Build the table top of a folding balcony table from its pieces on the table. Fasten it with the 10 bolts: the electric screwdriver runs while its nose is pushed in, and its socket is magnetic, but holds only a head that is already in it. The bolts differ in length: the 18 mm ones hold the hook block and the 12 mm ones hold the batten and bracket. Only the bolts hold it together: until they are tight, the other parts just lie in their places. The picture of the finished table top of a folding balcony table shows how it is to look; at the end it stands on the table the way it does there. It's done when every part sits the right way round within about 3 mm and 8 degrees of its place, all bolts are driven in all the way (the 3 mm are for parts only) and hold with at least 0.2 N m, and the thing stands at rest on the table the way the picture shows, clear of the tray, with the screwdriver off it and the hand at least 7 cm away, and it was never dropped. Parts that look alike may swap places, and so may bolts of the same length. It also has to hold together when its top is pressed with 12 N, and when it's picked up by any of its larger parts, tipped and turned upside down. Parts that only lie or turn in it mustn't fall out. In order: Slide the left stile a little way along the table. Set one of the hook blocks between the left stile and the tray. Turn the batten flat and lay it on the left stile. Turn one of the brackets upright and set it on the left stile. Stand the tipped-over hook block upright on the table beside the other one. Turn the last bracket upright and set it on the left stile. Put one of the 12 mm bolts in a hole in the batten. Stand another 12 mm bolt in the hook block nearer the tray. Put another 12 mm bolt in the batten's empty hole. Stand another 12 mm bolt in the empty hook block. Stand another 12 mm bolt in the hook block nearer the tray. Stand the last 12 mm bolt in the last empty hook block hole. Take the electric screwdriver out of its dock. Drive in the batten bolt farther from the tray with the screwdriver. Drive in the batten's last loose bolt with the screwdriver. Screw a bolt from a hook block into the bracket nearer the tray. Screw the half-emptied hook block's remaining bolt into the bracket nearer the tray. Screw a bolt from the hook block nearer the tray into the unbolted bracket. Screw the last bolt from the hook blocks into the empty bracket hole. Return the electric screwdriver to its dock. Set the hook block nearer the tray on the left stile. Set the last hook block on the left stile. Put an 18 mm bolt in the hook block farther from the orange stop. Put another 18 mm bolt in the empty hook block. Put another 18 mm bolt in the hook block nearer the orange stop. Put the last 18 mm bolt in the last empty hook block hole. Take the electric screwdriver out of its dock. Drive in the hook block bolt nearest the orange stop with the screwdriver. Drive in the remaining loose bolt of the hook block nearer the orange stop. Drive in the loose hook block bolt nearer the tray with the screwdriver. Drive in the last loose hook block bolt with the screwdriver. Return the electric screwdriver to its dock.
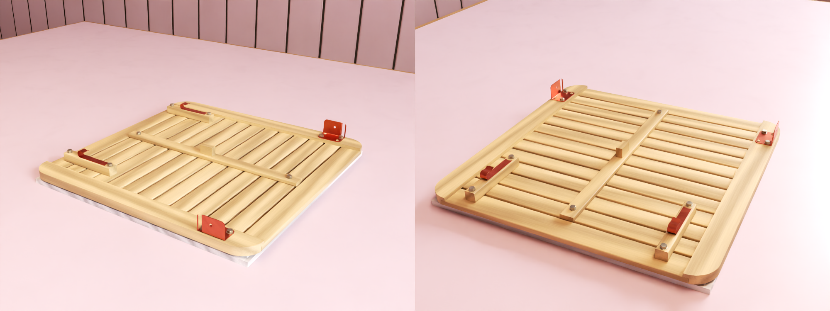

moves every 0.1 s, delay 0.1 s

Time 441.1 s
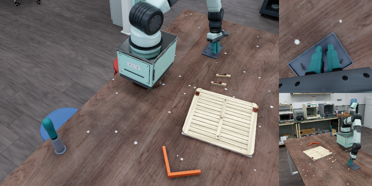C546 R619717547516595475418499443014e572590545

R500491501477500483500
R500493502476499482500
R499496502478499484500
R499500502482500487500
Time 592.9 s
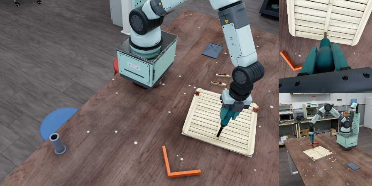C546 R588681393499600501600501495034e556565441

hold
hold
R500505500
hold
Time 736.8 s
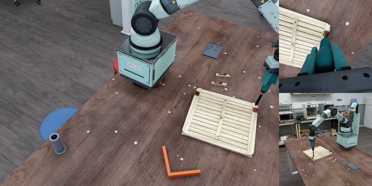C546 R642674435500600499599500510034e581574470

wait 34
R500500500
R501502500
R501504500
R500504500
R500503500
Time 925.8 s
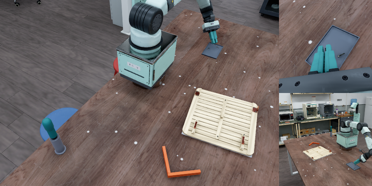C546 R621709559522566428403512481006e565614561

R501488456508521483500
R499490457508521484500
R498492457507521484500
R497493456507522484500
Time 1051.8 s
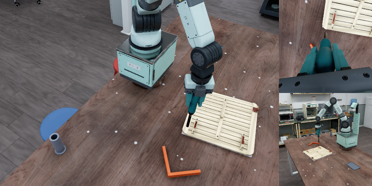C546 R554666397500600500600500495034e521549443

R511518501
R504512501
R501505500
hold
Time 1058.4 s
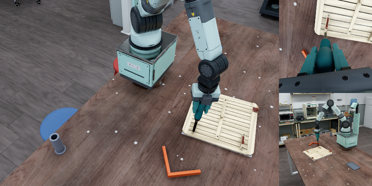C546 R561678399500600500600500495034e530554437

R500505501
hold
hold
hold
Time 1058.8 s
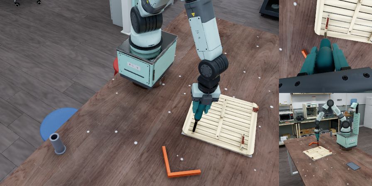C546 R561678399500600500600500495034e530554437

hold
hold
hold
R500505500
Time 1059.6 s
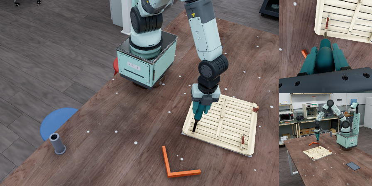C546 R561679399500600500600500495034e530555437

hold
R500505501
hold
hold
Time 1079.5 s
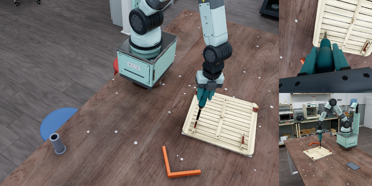C546 R568677415500600500600500499034e542550452

hold
R500504501
hold
R500503500
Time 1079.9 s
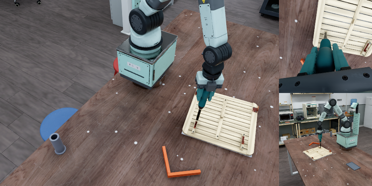C546 R568678415500600499600500499034e542550451

R500503500
R500504500
hold
R500504500
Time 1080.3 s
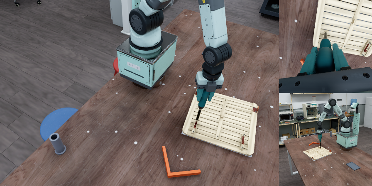C546 R568678415500600500600500499034e543551451

hold
R500504500
hold
hold
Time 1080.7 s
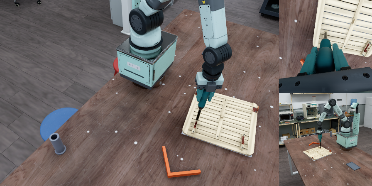C546 R568678415500600500600500499034e543551451

R500504500
hold
R500504500
hold
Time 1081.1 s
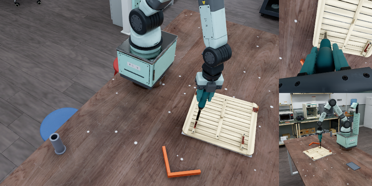C546 R568678415500600500600500499034e543551451

R500504501
hold
R500504500
R500505500
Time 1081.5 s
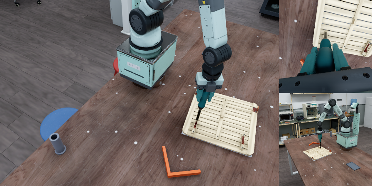C546 R568679415500600500600500499034e543551451

hold
hold
R500504500
hold
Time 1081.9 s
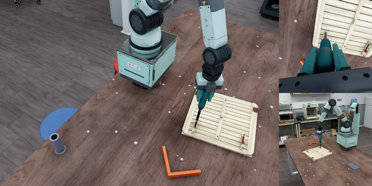C546 R568679415500600500600500499034e543551451

hold
R500504501
hold
R500504500
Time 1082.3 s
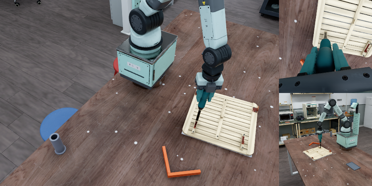C546 R568679415500600500600500499034e543551451

R500504500
hold
hold
R500505500
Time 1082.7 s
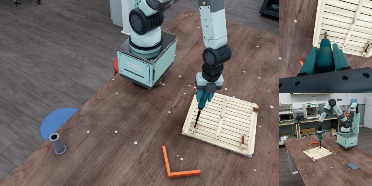C546 R568679415500600500600500499034e543551450

hold
R500504501
hold
hold
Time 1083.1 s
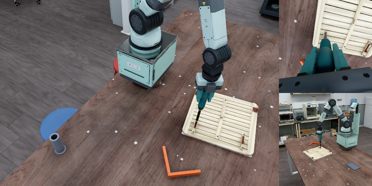C546 R568679415500600500600500499034e543551450

R500504500
hold
R500504500
hold
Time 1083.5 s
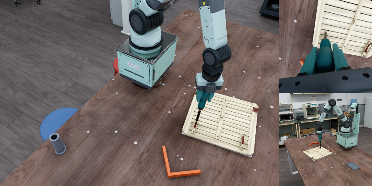C546 R568679415500600500600500499034e543551450

hold
R500505501
hold
R500504500
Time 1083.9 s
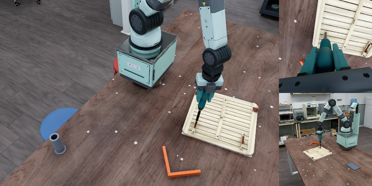C546 R568680415500600500600500499034e543551450

R500504500
hold
hold
hold
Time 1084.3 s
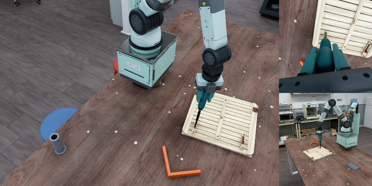C546 R568680415500600500600500499034e543552450

hold
R500505501
hold
hold
hold
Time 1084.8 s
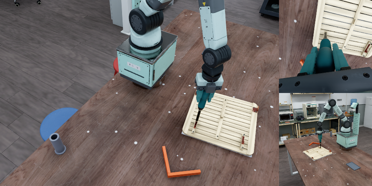C546 R568680415500600500600500499034e543551450

hold
hold
Re514504506
hold
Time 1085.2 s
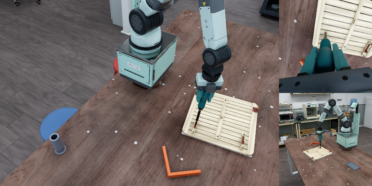C546 R568680415500600500600500499034e543551450

R500501501500499500500
R500496500500498499500
R500493500500497500500
R501492500500497500500
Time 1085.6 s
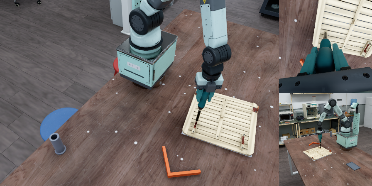C546 R568678415500600500600500501034e545551453

R500492500
hold
hold
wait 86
R503494499
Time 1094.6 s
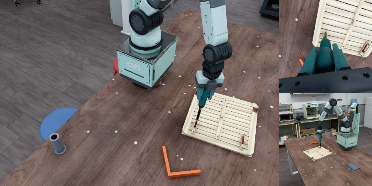C546 R568676415500600500600500503034e544550454

R507486497
R516481493
R529480488
R539483483
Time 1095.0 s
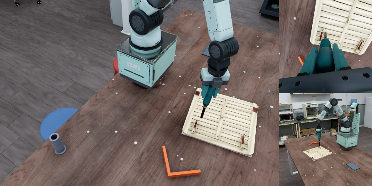C546 R573670413500600500600500503034e544549456

R545487480
R548492479
R549496479
R548500480
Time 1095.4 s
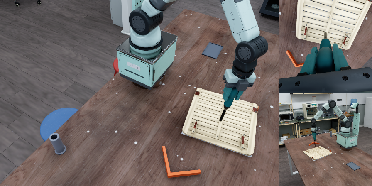C546 R592666404500600500600500503034e552554454

R547503480
R540507483
R534512486
R524515490
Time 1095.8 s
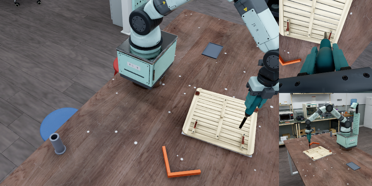C546 R611668396500600500600500503034e563566448

R511516495500500500500
R504513498
hold
R500500500
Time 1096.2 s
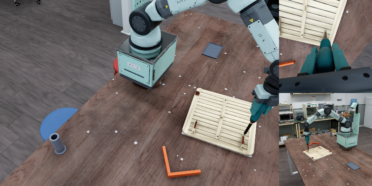C546 R616674393499600500600501503034e569574445

hold
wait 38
R500501501
R501503501
R501504501
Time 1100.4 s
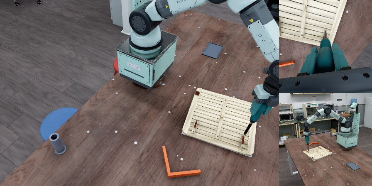C546 R616675394500600500600500503034e569574445

R500504501
R500503501
R500502500
hold
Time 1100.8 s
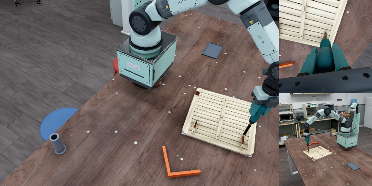C546 R616676394500600500600500503034e569574445

hold
hold
hold
hold
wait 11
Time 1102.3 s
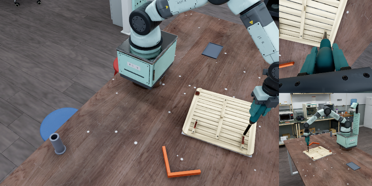C546 R616676394500600500600500503034e569574445

hold
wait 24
R500501500
R500504500
R500506500
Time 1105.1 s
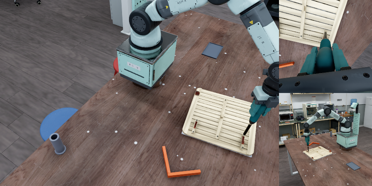C546 R616677394500600500600500503034e569574445

R500505500
R501505500
R500504500
R500504500
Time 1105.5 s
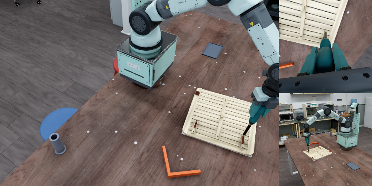C546 R616678394499600500600501503034e570575444

R500504500
hold
R500505500
hold
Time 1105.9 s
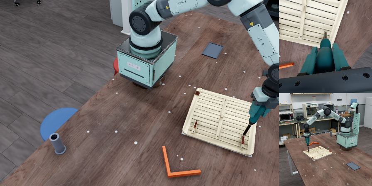C546 R616678394499600500600501503034e570575444

hold
hold
R500505500
hold
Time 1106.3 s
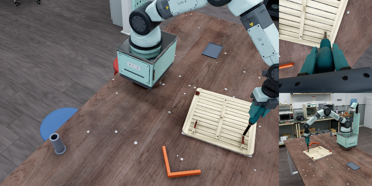C546 R616678394499600500600501503034e570576444

hold
R500505500
hold
hold
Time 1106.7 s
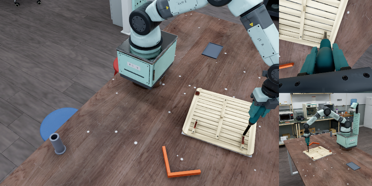C546 R616679394499600500600501503034e570576444

R500505500
hold
hold
R500505500
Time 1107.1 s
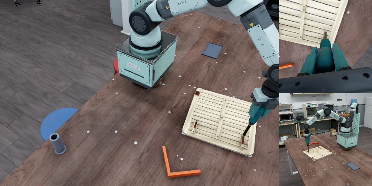C546 R616679394499600500600501503034e570576444

hold
R500505500
hold
R500505500
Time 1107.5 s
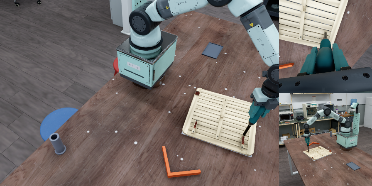C546 R616679394499600500600501503034e570576444

hold
R500505500
hold
R500505500
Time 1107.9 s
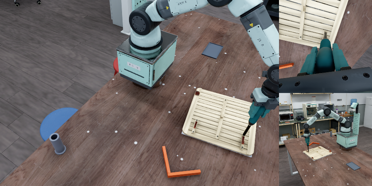C546 R616679394499600500600501503034e570576444

hold
R500505500
hold
R500505500
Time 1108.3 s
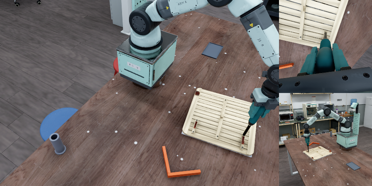C546 R616679394499600500600501503034e570576444

hold
R500505500
hold
R500505500
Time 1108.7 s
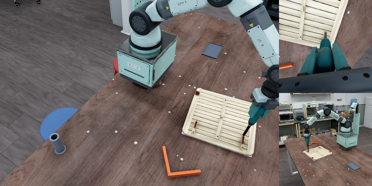C546 R616679394499600500600501503034e570576444

hold
R500505500
hold
R500505500
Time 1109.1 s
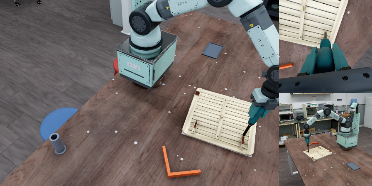C546 R616679394499600500600501503034e570576444

hold
R500505500
hold
R500506500
